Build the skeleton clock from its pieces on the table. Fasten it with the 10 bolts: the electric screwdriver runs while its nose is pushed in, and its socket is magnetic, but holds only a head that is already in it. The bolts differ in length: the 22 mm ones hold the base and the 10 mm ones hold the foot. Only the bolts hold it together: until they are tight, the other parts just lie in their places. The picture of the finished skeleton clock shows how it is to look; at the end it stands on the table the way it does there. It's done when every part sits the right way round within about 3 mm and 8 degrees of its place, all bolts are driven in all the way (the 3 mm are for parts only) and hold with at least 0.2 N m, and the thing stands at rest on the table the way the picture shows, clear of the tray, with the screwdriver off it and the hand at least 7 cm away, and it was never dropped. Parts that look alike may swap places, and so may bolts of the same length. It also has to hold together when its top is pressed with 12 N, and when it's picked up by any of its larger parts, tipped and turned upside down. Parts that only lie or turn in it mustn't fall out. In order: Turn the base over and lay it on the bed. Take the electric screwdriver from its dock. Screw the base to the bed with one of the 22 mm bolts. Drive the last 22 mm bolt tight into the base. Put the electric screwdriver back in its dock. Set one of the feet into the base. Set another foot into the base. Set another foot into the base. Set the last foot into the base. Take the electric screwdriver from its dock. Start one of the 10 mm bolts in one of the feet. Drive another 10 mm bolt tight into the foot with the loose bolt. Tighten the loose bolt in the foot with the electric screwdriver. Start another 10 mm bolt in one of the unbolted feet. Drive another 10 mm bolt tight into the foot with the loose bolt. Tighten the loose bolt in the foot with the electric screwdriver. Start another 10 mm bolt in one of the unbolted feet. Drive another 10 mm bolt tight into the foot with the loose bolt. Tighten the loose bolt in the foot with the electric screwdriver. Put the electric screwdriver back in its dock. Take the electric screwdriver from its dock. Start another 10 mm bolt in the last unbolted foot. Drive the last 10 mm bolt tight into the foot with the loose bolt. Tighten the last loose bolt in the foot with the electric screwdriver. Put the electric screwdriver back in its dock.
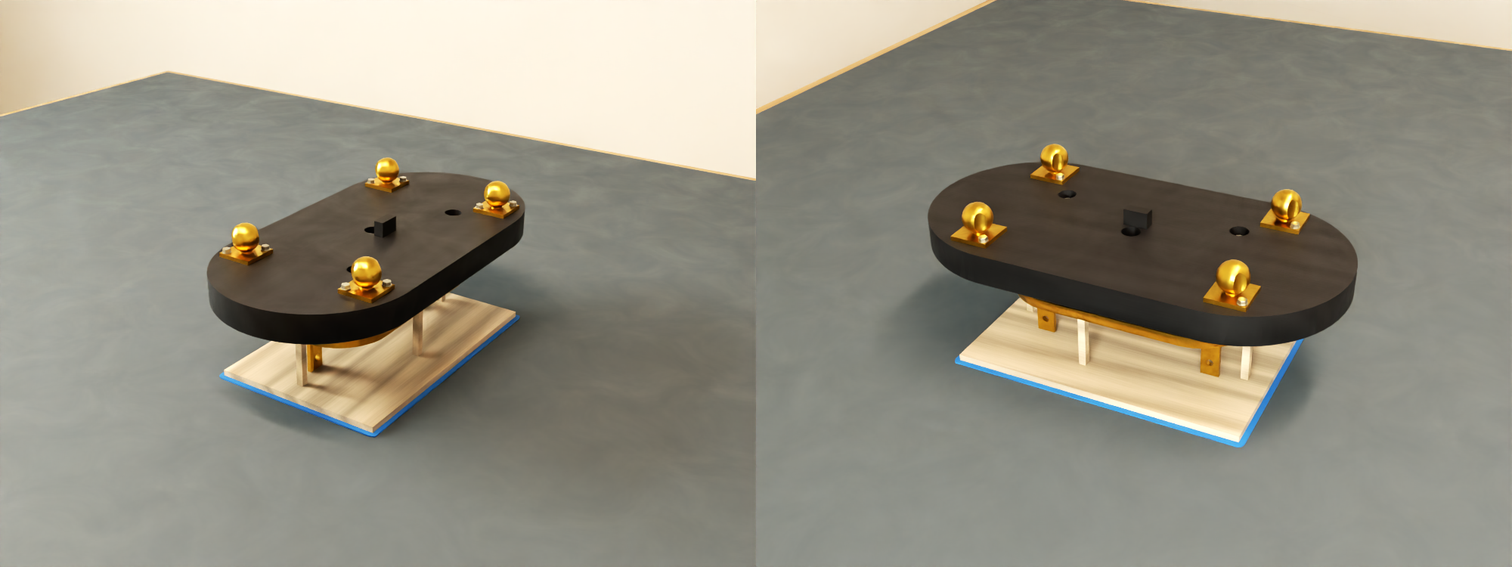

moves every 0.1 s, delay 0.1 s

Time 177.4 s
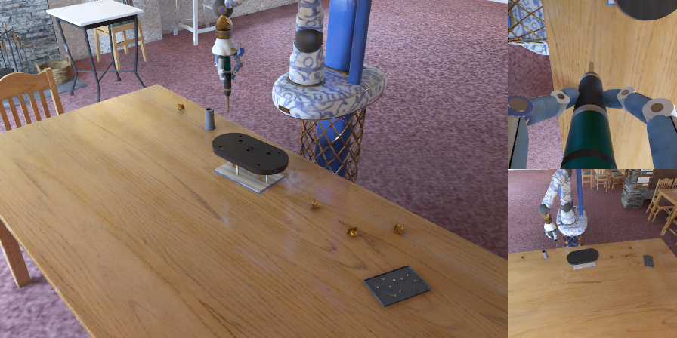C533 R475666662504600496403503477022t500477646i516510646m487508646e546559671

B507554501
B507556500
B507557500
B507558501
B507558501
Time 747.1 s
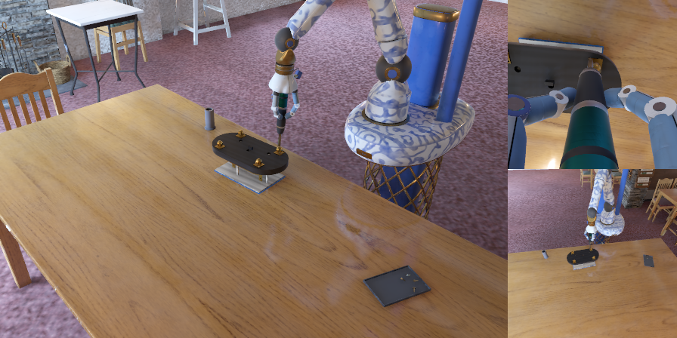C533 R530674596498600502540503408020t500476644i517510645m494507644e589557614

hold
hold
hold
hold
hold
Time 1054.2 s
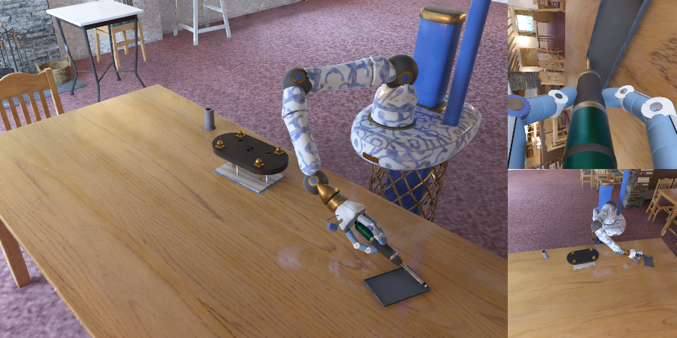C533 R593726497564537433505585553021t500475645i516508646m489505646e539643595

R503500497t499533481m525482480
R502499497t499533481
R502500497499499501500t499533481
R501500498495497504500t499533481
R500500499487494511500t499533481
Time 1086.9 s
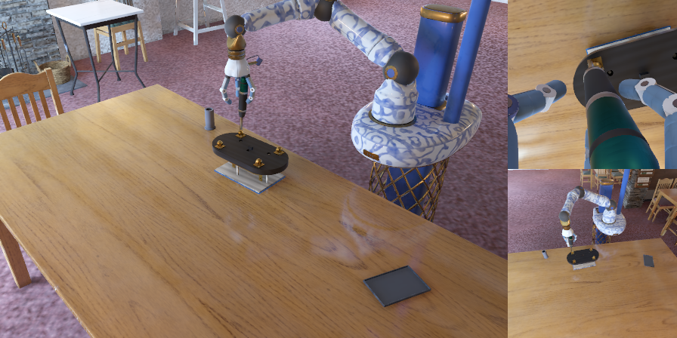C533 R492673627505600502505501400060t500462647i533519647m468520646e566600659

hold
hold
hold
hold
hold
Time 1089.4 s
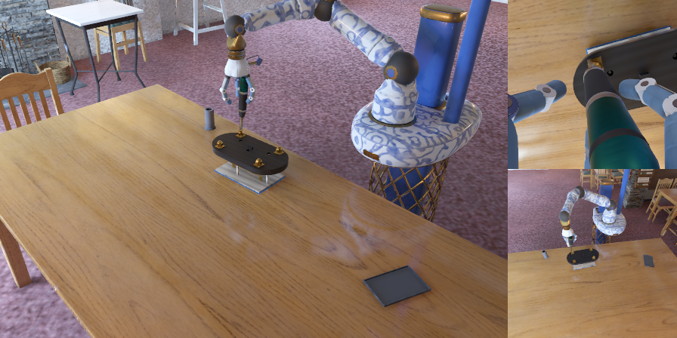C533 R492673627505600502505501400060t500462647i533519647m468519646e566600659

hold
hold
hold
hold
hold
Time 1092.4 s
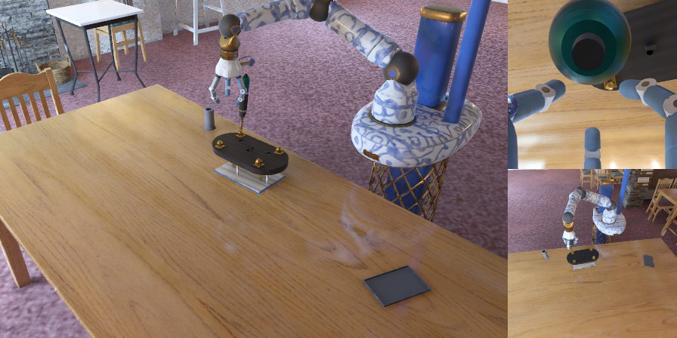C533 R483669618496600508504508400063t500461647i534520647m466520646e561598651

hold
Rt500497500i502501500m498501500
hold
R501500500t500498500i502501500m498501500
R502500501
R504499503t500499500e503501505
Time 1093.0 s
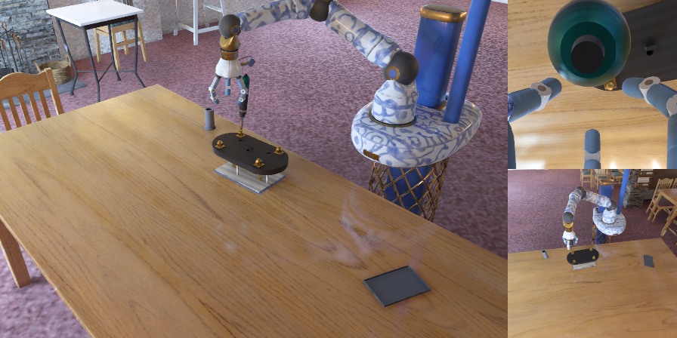C533 R483669618497600508504508400069t500457646i537521646m463521646e561598651

R506499504
R509500506
R511500507
R512500507
R511500507
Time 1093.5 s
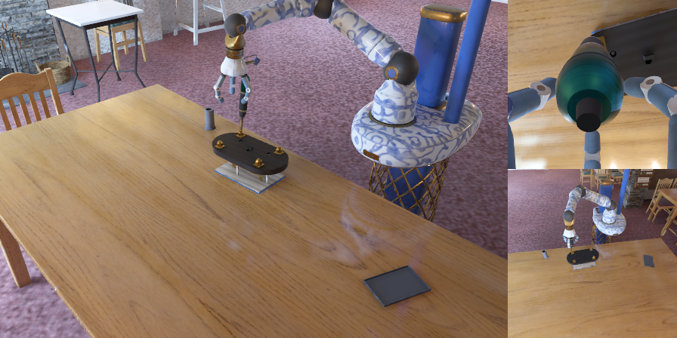C533 R488669621496600508504508400070t500457646i537521646m463521646e565597655

R511500507
R511500507
R510500507
R509501507e508500508
R508501505
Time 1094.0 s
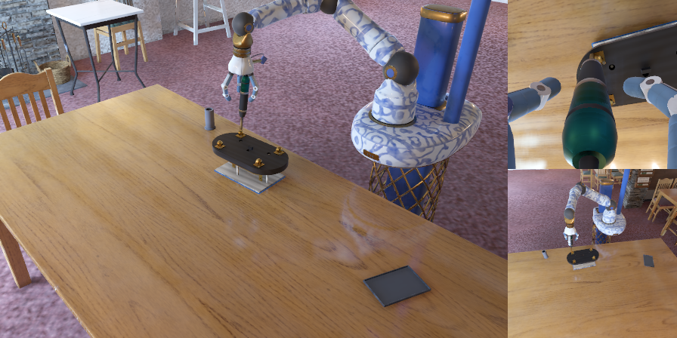C533 R494669625496600508504508400070t500457646i537521646m463521646e570594659

R505500504
R503500502
hold
hold
R500499500
hold
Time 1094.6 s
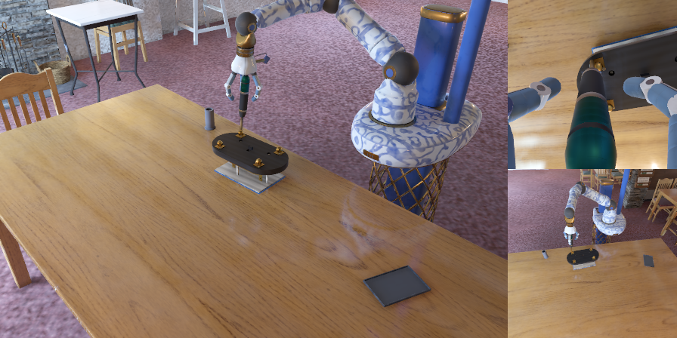C533 R496670626497600508504508400070t500457646i538521646m463521646e572594661

hold
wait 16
R500501500
R500502501
R501504501500500501500
R502507501
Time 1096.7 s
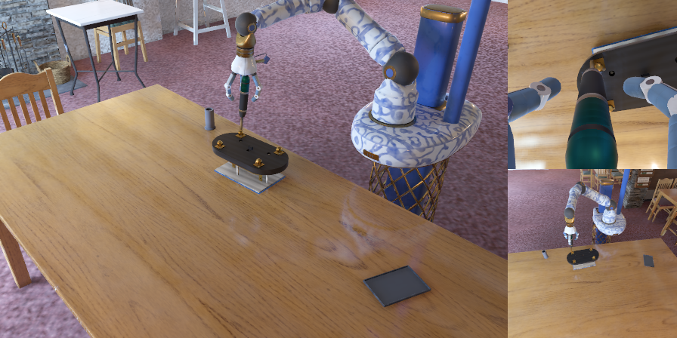C533 R496670627496600508504508400070t500457646i538521646m463521646e572594661

R502507501499500501500
R501507500
R500505500
R500504500
hold
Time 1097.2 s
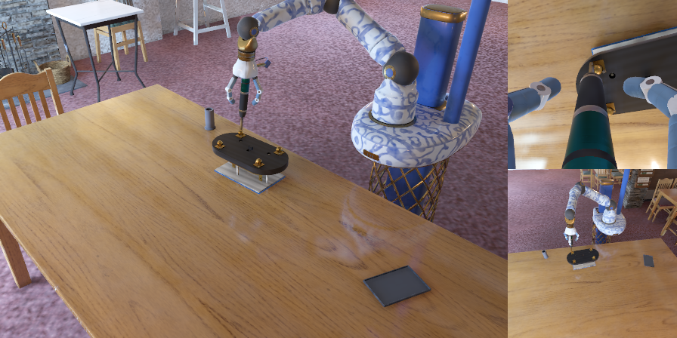C533 R496674627495600507504507400070t500457646i538521646m463521646e573595662

hold
hold
R499502500
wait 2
Rt500501500i499500500m500500501
Rt500505500i496498500m504498500
Rm504498500
Rt500505500i496498500m504497500
Rt500505500i496498500m504498500
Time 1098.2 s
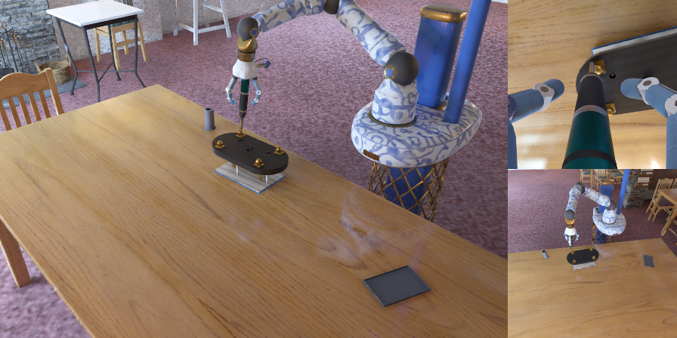C533 R496674627495600507504507400063t500461646i535520647m466520646e573595662

Rt500505500i496498500m504498500
Rt500505500i496497500m504498500
Rt500505500i496497500m504498500
Rt500505500i496497500m504498500
Rt500505500i496498500m504498500
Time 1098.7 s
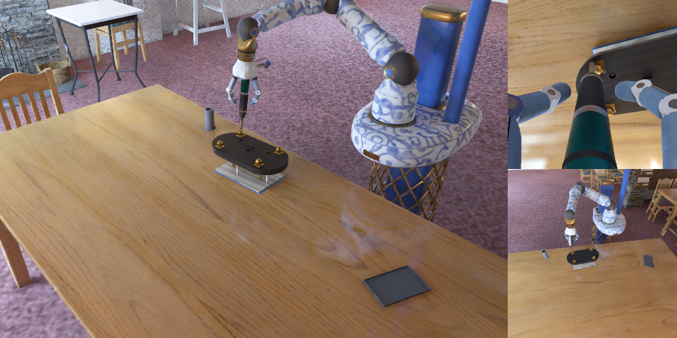C533 R496674627495600507504507400050t500468646i529517647m471517646e573595662

Rt500505500i496498500m504498500
Rt500505500i496498500m504497500
Rt500505500i496498500m504497500
Rt500505500i496498500m504497500
Rt500505500i496498500m504498500
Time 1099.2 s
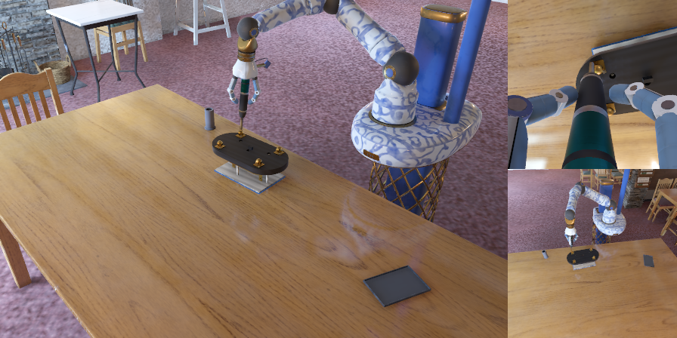C533 R496674627495600507504507400037t500475647i524514647m476513646e573595662

Rt500499500i496498500m504498500
Ri496498500m504498500
Ri496498500m504498500
Ri496497500m504498500
Ri500499500m504498500
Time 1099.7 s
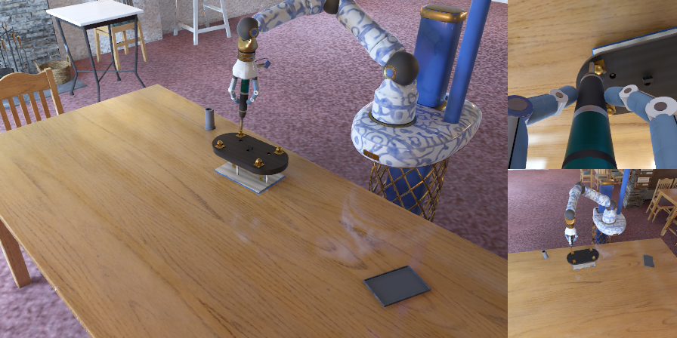C533 R496674627495600507504507400030t500475647i519511647m482511646e573595662

Rm504498500
Ri500500499m504497500
Rt500503499i495498498m503498498
Rt500516493i479489489m518489489
Rt500527486i467481477m530482476
Rt500531482i462478469m536479468
Rm535480469
hold
hold
Ri464478470
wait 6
R498501501500500499500
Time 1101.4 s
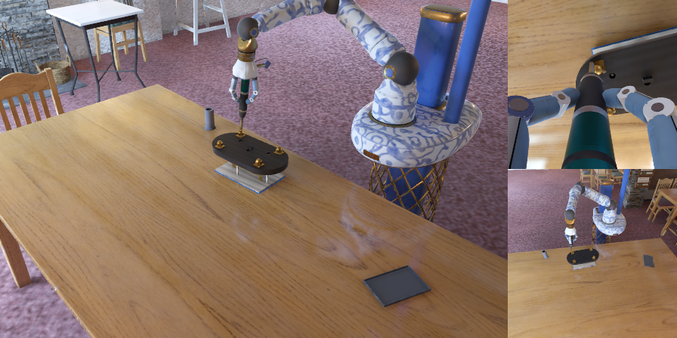C533 R496674627495600507504507400022t500478645i517510646m486508646e573595662

R496501502499500497500
R494501502499500495500
R493500503499500495500
R493500502499500496500
R495498502499500496500i464478469
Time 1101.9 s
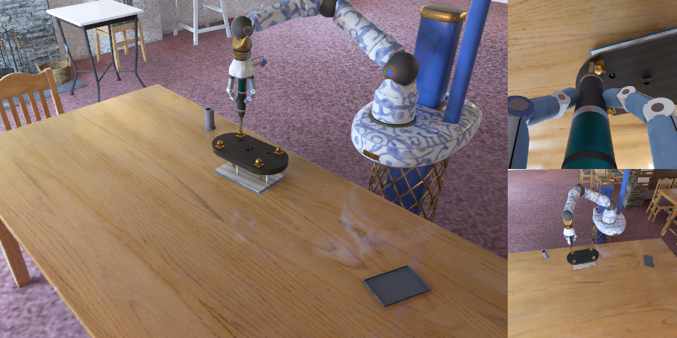C533 R494673628501600505505505400022t500478645i517510646m486508646e569598661

R496495501
R498492501500500499500m535481470
R500490500
R501493499
R500495500
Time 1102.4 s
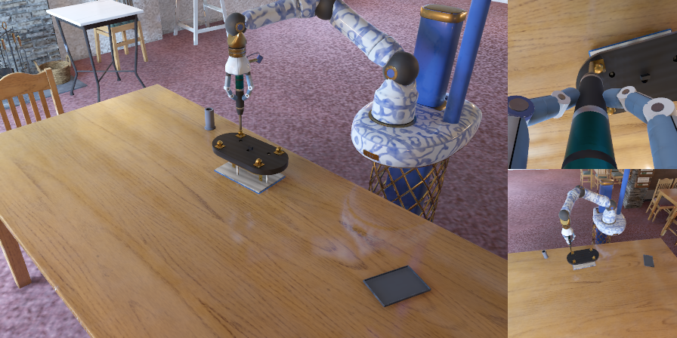C533 R493671628505600503505503400022t500478645i517510646m486508646e567599659

hold
hold
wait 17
Ri464477468
hold
hold
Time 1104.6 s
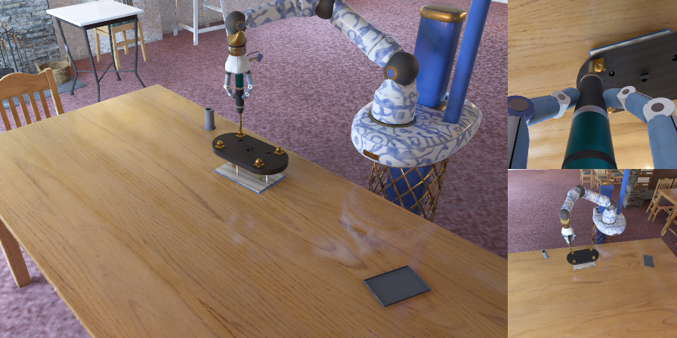C533 R493670628505600504505503400022t500478645i517510646m486508646e567598659

hold
hold
hold
Rm534481471
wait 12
Rm534482471
R501496499
R501494498
R501491496
R501488493e499498498
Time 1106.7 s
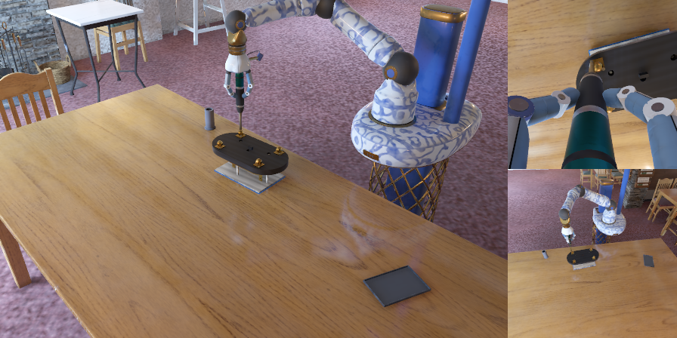C533 R493669628505600504505503400022t500478645i517510646m487508646e567598658

R501491489
R500497488
R500502488
R501506490t499529483
R501507494t499529483
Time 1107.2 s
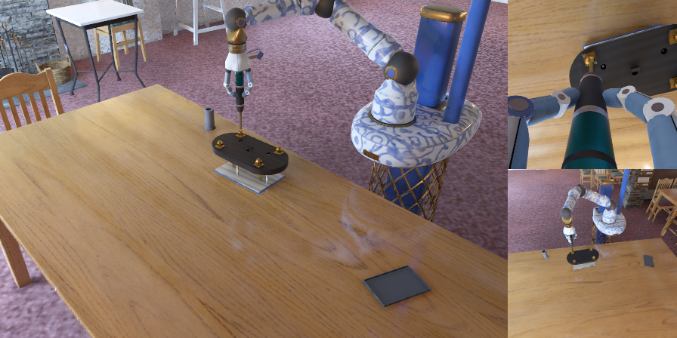C533 R493666622505600504505503400022t500478645i517510646m487508646e566597657

R500506498t499529483
R500503500t499529483
Rt499529483
Rt499529483
Rt499529483i463478467
Rt499529483
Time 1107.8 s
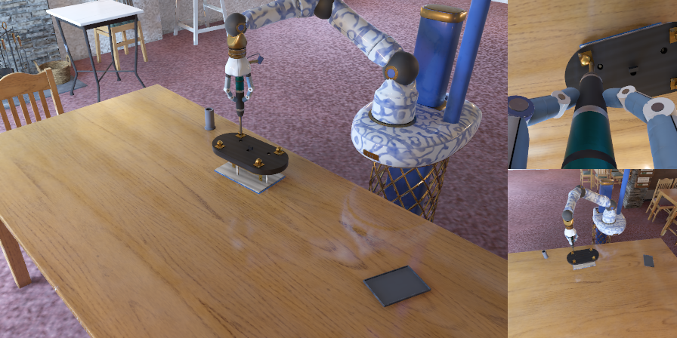C533 R493670621505600504505503400022t500478645i517510646m487508646e565598657

Rt499529483
Rt499529483
Rt499529483
Rt499529483
Rt499529483
Rt499529483
Rt499529483
Rt499529483
Rt499529483m534482472
Rt499529483
Rt499529483i463477467
Rt499529483
Rt499529483
Rt499529483
Rt499529483
Rt499529483
Rt499529483
Rt499529483
Rt499529483
Rt499529483
Rt499529483
Rt499529483
Rt499529483
Rt499529483
Rt499529483
R500500500t499529483
R500503500t499529483
R501504500t499529483
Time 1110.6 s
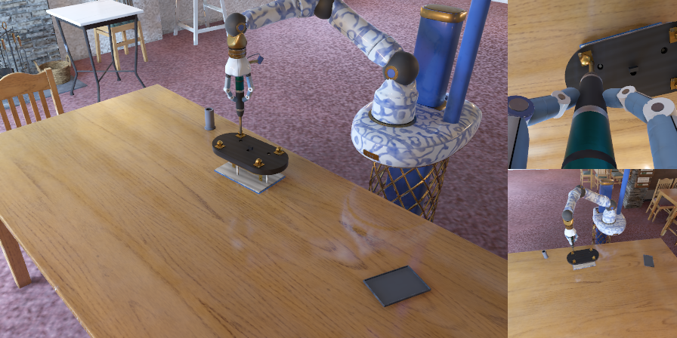C533 R493670621505600504505503400022t500478645i517510646m487508646e565598657

R501503500t499529483
R500502500t499529483
R500502500t499529483
R500503500t500516493i478487486m519490488
R501504500t500500501i499500500m501500500
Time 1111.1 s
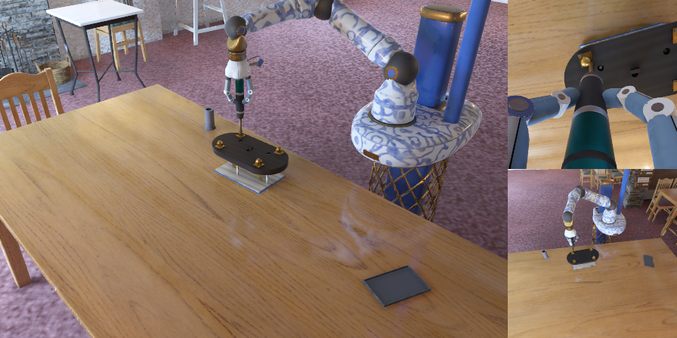C533 R493672621505600504505503400022t500478645i517510646m487508646e565598657

R500505500t500499500i501500500m499500500
Rt500499500i501500500m499501500
Rt500498499i501500499m499501499
Rt500498499i501501499m498501499
Rt500493500i507504500m490506500
